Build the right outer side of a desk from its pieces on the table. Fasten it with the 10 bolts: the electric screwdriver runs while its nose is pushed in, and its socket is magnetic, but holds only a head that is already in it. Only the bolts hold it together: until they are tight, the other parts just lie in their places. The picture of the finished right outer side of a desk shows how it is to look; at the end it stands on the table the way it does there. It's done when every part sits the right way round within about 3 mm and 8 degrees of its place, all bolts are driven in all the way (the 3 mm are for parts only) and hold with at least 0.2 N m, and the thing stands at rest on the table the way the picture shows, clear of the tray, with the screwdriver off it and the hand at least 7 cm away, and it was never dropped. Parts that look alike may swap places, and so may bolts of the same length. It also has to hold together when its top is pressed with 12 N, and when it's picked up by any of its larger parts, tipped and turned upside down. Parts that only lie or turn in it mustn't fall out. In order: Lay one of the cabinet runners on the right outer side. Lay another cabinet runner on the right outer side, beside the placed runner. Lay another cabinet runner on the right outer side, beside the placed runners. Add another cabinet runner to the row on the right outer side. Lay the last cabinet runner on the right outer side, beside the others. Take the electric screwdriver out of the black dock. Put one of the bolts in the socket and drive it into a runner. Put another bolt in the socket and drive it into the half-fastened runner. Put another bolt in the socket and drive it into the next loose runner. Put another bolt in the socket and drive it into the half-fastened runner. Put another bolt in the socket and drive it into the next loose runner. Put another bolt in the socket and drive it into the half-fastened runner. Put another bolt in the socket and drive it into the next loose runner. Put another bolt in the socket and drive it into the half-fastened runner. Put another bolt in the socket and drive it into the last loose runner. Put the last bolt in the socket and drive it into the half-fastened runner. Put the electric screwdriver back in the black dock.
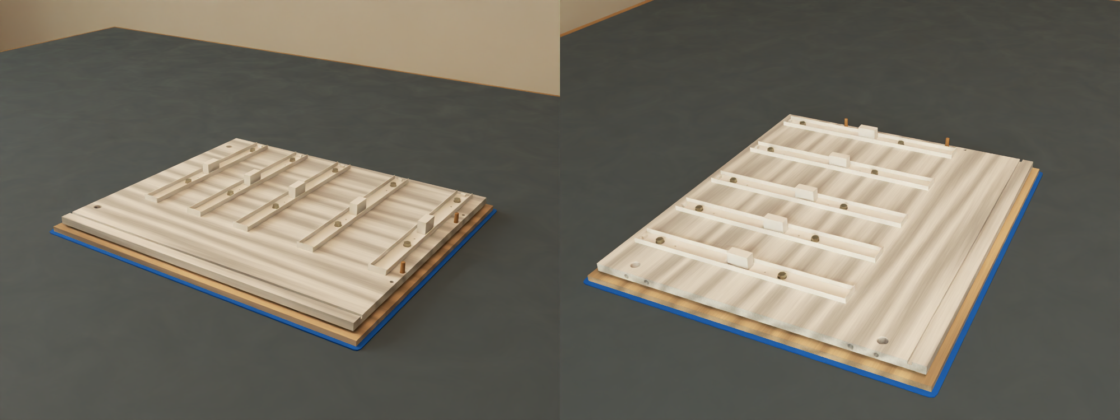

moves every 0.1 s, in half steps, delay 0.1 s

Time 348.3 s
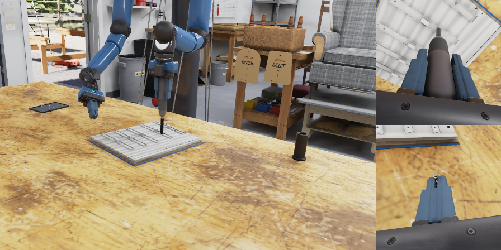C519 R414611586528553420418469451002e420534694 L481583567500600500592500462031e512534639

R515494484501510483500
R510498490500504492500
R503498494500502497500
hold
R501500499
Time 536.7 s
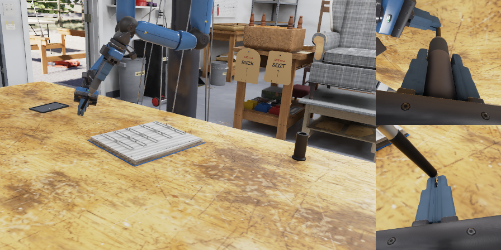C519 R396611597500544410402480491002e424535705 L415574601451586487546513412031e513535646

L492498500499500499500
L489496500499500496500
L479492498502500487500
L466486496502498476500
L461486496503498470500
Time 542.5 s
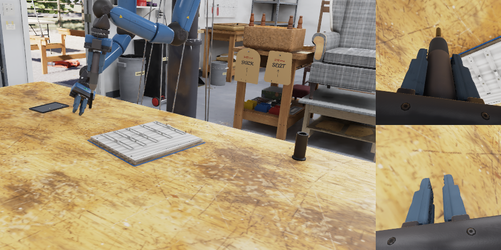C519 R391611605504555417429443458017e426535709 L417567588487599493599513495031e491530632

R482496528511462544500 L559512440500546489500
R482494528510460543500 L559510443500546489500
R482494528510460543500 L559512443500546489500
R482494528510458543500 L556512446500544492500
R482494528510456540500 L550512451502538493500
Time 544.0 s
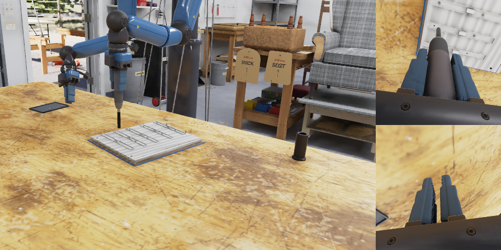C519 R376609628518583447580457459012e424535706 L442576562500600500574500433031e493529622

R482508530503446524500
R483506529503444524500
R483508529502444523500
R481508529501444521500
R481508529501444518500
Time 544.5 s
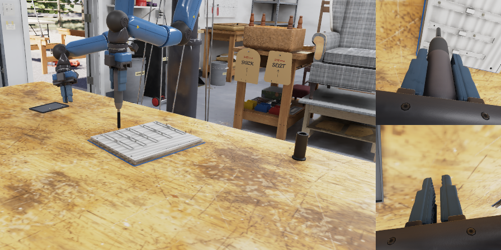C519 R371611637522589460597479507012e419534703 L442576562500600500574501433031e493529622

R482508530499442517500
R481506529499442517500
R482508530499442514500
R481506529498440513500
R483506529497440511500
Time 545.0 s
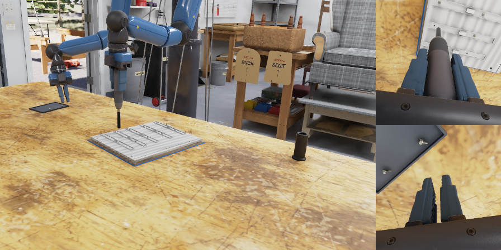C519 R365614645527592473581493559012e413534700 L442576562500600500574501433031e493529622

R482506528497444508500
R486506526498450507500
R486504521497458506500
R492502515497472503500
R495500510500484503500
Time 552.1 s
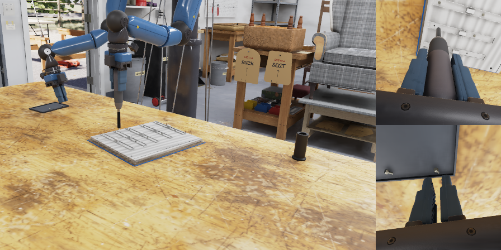C519 R361615652531594486541500591012e408533698 L442576562500600500574500433031e493529622

hold
hold
L500498503
R500502500500496500500 L498500504
R503506500500494500500 L495502507
R503508500500494500500 L494504508
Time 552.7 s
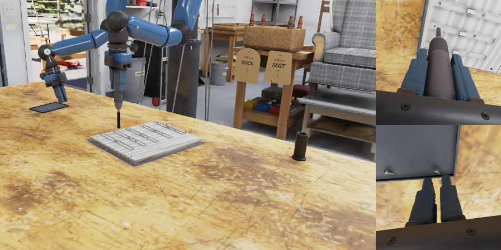C519 R361616652531594487539500592012e408532697 L441576563500600500574500433031e493529623

R503510500500492500500 L494508508
R501512499500492500500 L495510507
R501512499500494500500 L497510506
R500510500499496501500 L498508504
R501506501 L499506501
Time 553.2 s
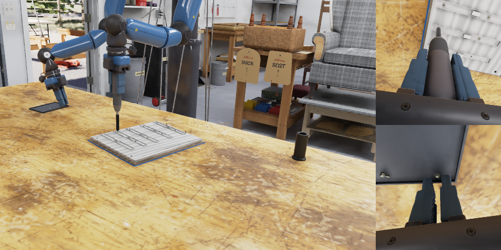C519 R361619652532594489533500594012e406532696 L440580565500600500574500433031e493529623

R501504501 L500502500
L501500501
L501500501
hold
L500498500
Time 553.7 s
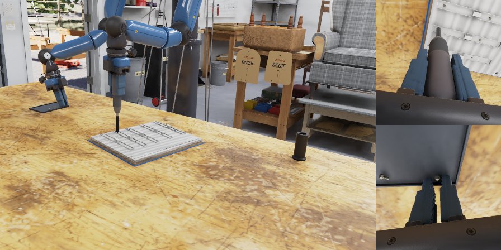C519 R362620652532594488533501594012e406532696 L440581565500600500574500433031e494529624

R501500501500500500495
hold
hold
R500498500
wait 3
R500500500500500500497
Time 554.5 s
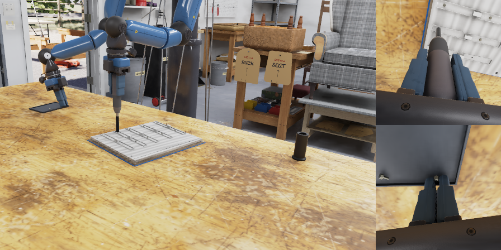C519 R362620652532594488533501594006e406532696 L440581565500600500574500433031e494529624

hold
hold
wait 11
R499498501 L500498500
R496498504 L501498499
R493498507
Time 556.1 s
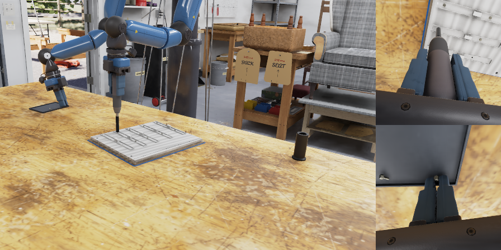C519 R361620652532594488533501594006e406532696 L440581565499600501574501433031e493529623

R491498505 L503496503
R491498505 L501496504499500499500
R493500507
R494500505 L497498503
R494500503 L496498501
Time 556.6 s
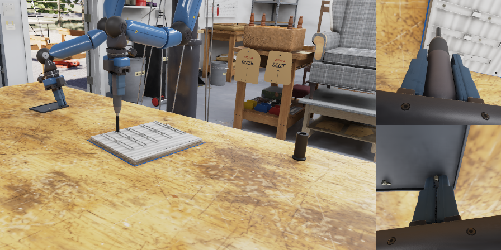C519 R359620654532594488533501594006e404531696 L440581565500600500574500433031e494529624

L496498498
L499500496
R500498500 L503500494
L506500497
hold
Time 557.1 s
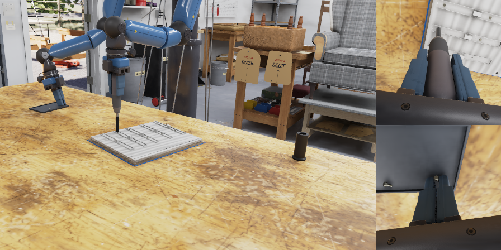C519 R358620654532594488533501594006e404531696 L440581564500600501574501433031e493529623

L501502501
L500504503
L500508503
R500500500 L501510501
L500510500
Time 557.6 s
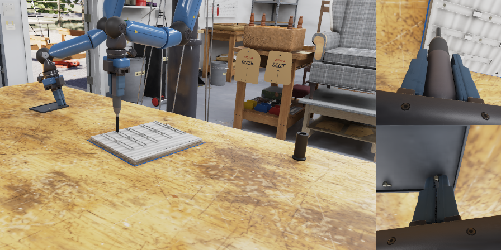C519 R359620654532594488533501594006e404531696 L440581565500600500574500433031e493529623

hold
L501508501
L501510501
hold
hold
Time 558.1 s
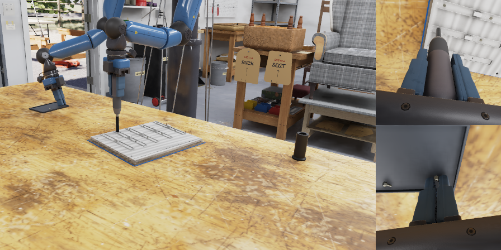C519 R359620654532594488533501594006e404531696 L440582565500600500574500433031e493529623

L501510501
hold
L501510501
hold
L500510500
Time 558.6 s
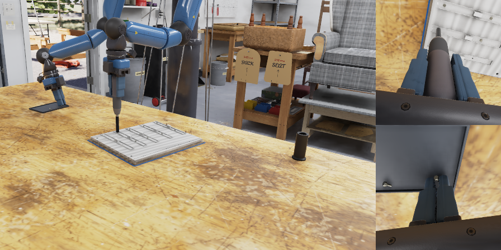C519 R359620654532594488533501594006e404531696 L440582565500600500574500433031e493529623

hold
L501510501
L501512501
hold
hold
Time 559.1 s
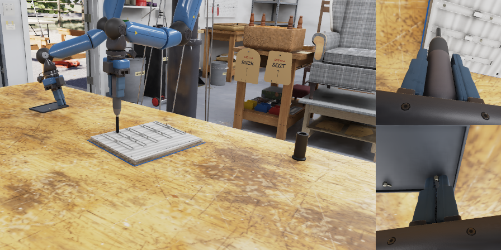C519 R359620654532594488533501594006e404531696 L440582565500600500574500433031e493529623

hold
hold
hold
hold
hold
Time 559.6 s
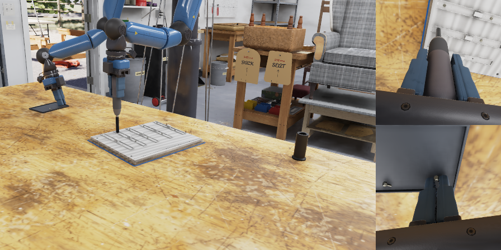C519 R359620654532594488533501594006e404531696 L440583565500600500574500433031e493529623

hold
hold
hold
L500510500500502500500
R500500500500500500506
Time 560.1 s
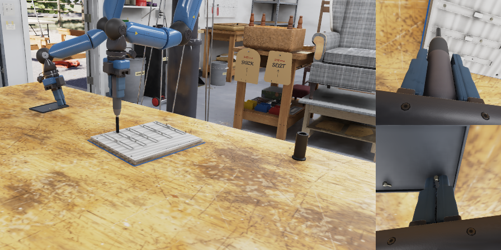C519 R359620654532594488533501594006e404531696 L440583565500600500574500433031e493529623

hold
hold
hold
hold
L501510501
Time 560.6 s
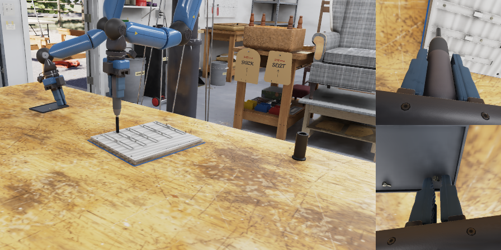C519 R359620654532594488533501594012e404531696 L440583565500600500574500433031e493529623

hold
hold
hold
hold
hold
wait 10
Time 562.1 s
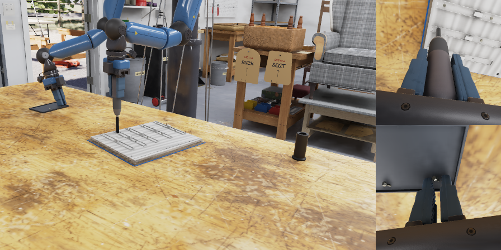C519 R359620654532594488533501594012e404531696 L440583565500600500574500433031e493529623

R500498497 L501506501
R500494497500496500500 L501502501
R501492499501492501500 L501498501
R503490500501488504497 L500492500
R504488502501482507500 L500482500
R507490505501478507506 L500472500
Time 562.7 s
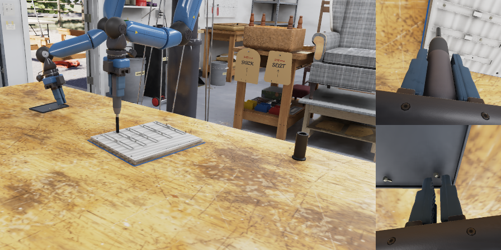C519 R359618654530595491526501597012e406532696 L440581565500600500574500433031e493529624

R507492505501476507500 L501468501
R504494504503480506500 L501476501
R503496503501486504500 L501482501
R503500500500492503500 L500488500
R503500500501496501500
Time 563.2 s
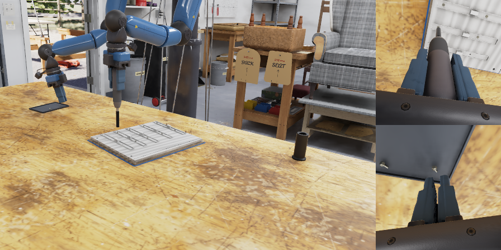C519 R360616655526597498508500600008e409533697 L440575565500600500574500433031e493529623

hold
hold
R499500501
hold
hold
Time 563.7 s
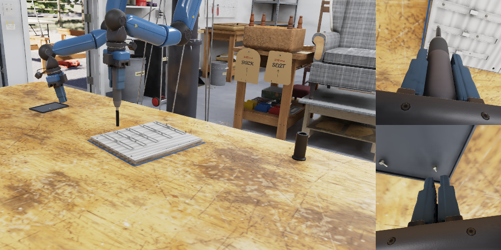C519 R360616655526597499507500600008e409533696 L440575565500600500574500433031e493529623

hold
hold
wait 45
R501502501500496500500
R501504501500490500500
R501508501500486500500
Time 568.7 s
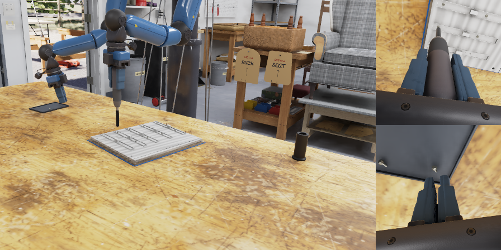C519 R360617655526597499503500600008e408532696 L440575565500600500574500433031e493529623

R501514501499484499500
R501516501499486499500
R501514501499488501500
R500510500
R500506500500498500500
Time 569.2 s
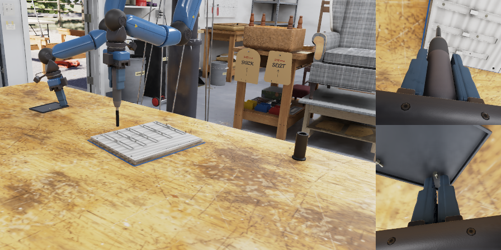C519 R361620655526597502492500600008e407532695 L440575565500600500574500433031e493529623

R500504500
hold
R500504500500500500503
R500504500500500500503
R500504500500500500503
R500504500500500500503
R500504500500500500497
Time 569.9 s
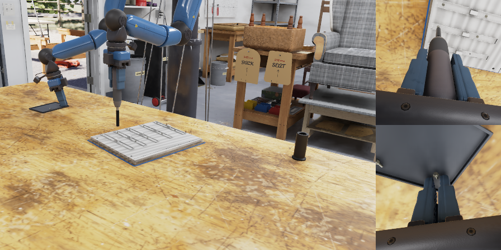C519 R360620655526597502491500600011e406532694 L440575565500600500574500433031e493529623

R501504499
hold
hold
R501504501500500500495
hold
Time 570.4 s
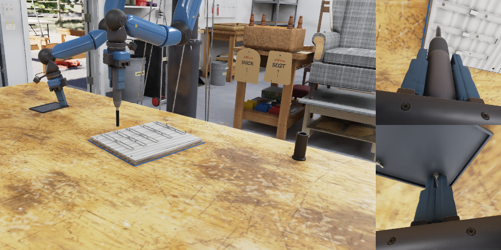C519 R360620655525597502491500600002e406532694 L440575565500600500574500433031e493529623

hold
hold
hold
hold
hold
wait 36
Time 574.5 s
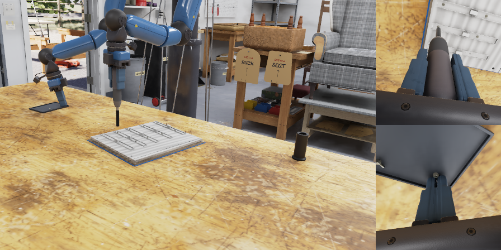C519 R360620655525597502491500600002e406532694 L440575565500600500574500433031e493529623

hold
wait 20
R501500501 L494496503501502501500
R501494501 L488496505501504501500
R506486495497500503500 L481492509503508503500
R510478485493498507500 L473488515505514506500
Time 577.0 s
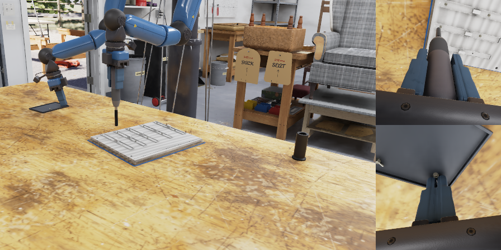C519 R361619654525597502491501600002e408532695 L437575566499600502572502430031e492529623

R521478472488492517500 L461484520507520507500
R533484456483488526500 L451482526510524507500
R543490441477486535500 L444480530511528512500
R549494427476484542500 L438478530511530515500
R553496421474482546500 L437478532511530515500
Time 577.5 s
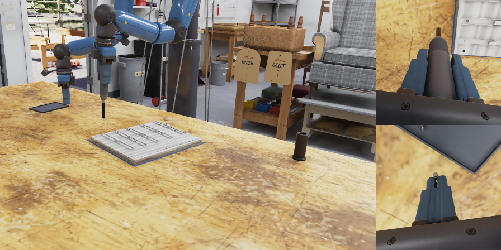C519 R370615640498599488478512597002e423535705 L423570573491599512552515416031e486526620

R554496420474482549500 L435478533511530515500
R555496419475482550500 L441482530509526513500
R557494420477482551500 L448486526507522513500
R557494420480482552500 L458494520505518512500
R560492420482482552500 L470500517505514509500
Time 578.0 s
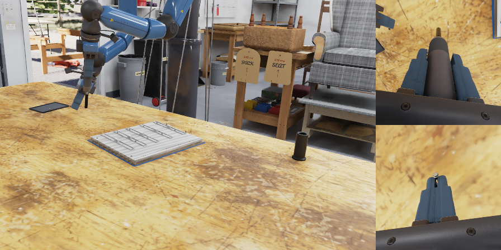C519 R385614618456583465455514588002e426535711 L408567581483596523528527408031e479522618

R558490422484484550500 L481504512503508506500
R555490427485488549500 L490508507500504503500
R543488438489490541500 L496506504501502501500
R530488450490492531500 L498504504
R515492467495496518500
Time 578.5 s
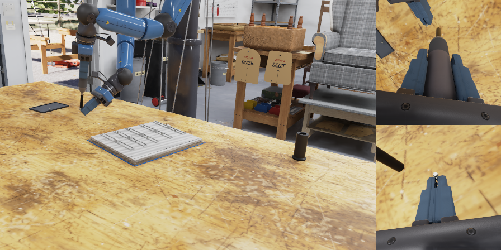C519 R398611599432554450442501581002e428534693 L405569583482595525523529407031e478522618

R503494483497498508500
R497496494
hold
hold
R501500501
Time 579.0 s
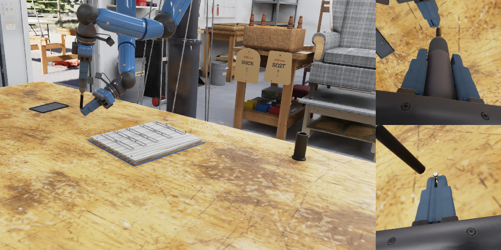C519 R398610597430551449441500581002e428533690 L405569583482595525524529407031e478522618

hold
hold
hold
hold
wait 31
L498498504
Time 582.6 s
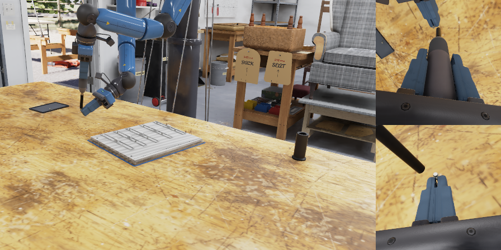C519 R398611597430551449441500581002e428533690 L405569583482595525524529407031e478522618

L497498511
L498496515
L498496515499500501500
L498500510
L501504504
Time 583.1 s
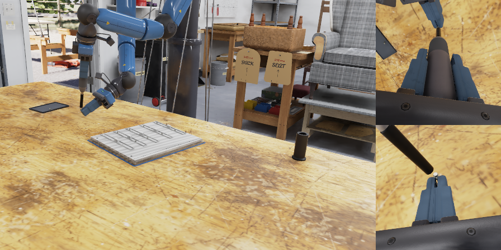C519 R398611597430551449441500581002e428533690 L404569586482595525523529407031e479523620

R500498500 L501506501
L500508500
L500506500
L501504501
L498502504
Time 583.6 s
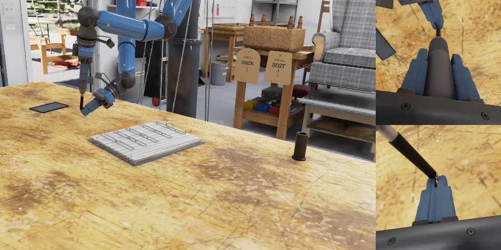C519 R398611597431551449441500581002e428533690 L404571586481595525523529407031e479523620

L497500506
L494500508499500499500
L492498512497500497500
L488496519490500493500
L482492528482500487500
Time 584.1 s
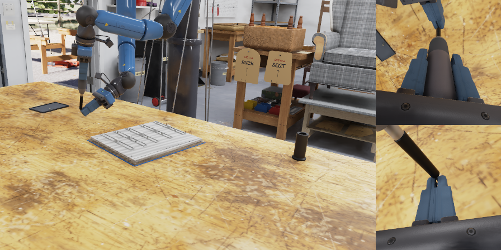C519 R398611597430551450442500581002e428533690 L402571589485597521524524406031e477523622

L477492535477500484500
L476494536477498484500
L479496528484478485500
L488498517490448490500
L494498508496432496500
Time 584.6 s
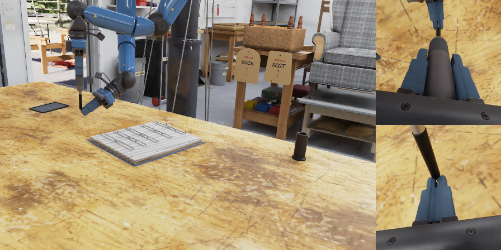C519 R398610597430551449441500581001e428533690 L397570596499600500545500410031e470521628

L499498501500428500500
L501498499501428501500
L501498499501428501500
R501498501 L501498501501428501500
L500498503501428501500
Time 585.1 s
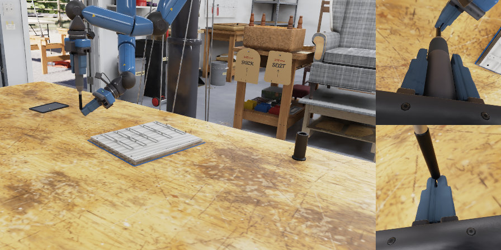C519 R398610597430551449441500581001e428533690 L397570596500600499591500460031e470521628

L497498503501432501500
L496498504501442501500
L498498504501462501500
L498498504
L498498504503498503500
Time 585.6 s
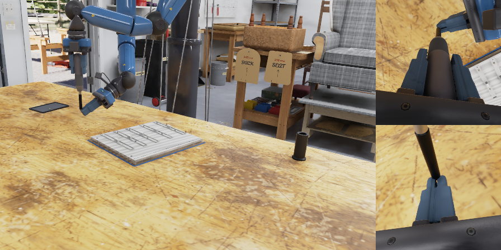C519 R398610597430551449441500581001e428533690 L397570597501600499600499502031e470521628

L499498501503500503500
L499498501
hold
hold
hold
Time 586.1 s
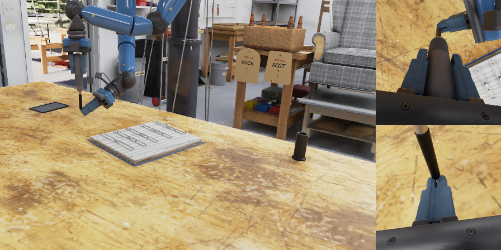C519 R398610597430551449441500581001e428533690 L397570597501600499600499503031e470521628

hold
hold
hold
hold
hold
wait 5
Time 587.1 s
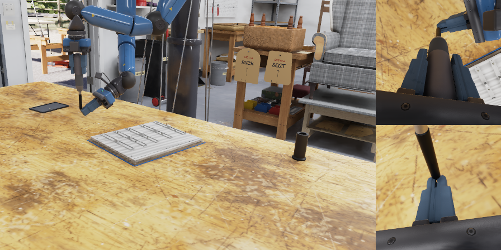C519 R398610597430551449441500581001e428533690 L397570597501600499600499503031e470521628

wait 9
R501500499500500500514
R501500499500500500513 L501498499
L503496497
hold
R500502503 L501492499
R500504503 L501482501
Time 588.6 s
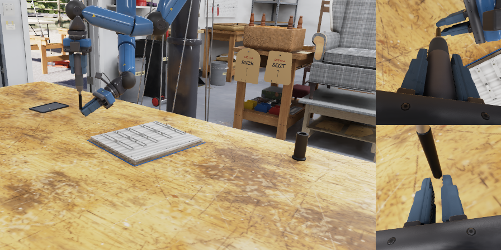C519 R398611597430551449441500581014e428533690 L397570596500600500600500502031e470521628

R497506506501500499500 L506476495500502500500
R491506508502502493500 L515476484500504500500
R483506513502504485503 L528482471500508500500
R474502522504504477500 L541490456500512500500
R463498531505506468500 L553498443500514500500
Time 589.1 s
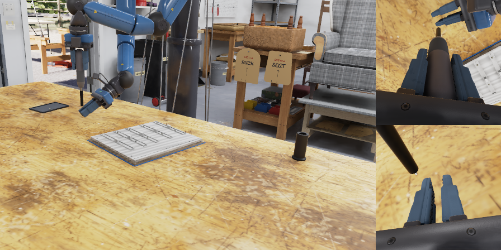C519 R395612599434558452443504582014e426534695 L402565591500600500600500497031e473522625

R453494541506510459500 L562504434500516500500
R447490546507512455495 L566508430499518499500
R447490549510512452500 L566512428499520499500
R449490548513514452500 L565512426500520500500
R449492548514516454505 L567510425500518500500
